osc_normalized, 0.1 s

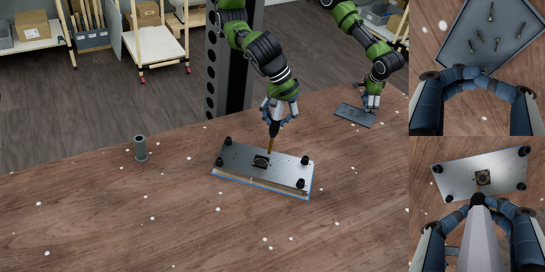R 524 -362 973, 1 0 -100, -87 -50 -1, 19, tips 0 -17 145, 12 20 146, -12 18 146. L 537 159 781, 16 -12 -98, -77 60 -20, 0, tips 0 4 128, 12 -3 130, -12 -4 130. Base. Camera 1071 -1044 1683, -59 44 -68, 59 81 2

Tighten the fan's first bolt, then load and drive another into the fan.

[-0.002, -0.001, -0.005, 0.000, 0.000, 0.000, 0.94, 0.000, 0.000, 0.000, 0.000, 0.000, 0.000, 0.000, 0.000, 0.000, 0.000, 0.000, 0.000, 0.000, 0.000, 0.000, 1.00, 0.000, 0.000, 0.000, 0.000, 0.000, 0.000, 0.000, 0.000, 0.000, 0.000, 0.000, 0.000]
